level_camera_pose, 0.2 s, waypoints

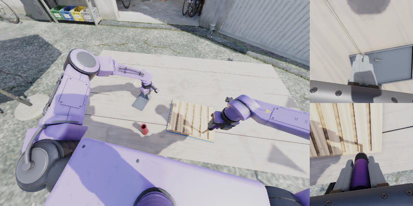R 315 538 175, 0 100 0, 99 0 -16, 30. L -48 671 452, 5 100 -6, -76 0 -65, 2. Base. Camera 1468, 0 86 51, 100 0 0
R579634294500600500599500484030 L488668363505600494424500435002 B500500500

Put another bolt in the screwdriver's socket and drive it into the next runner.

R579635294500600500599500484021 L496666357531590468429500430000
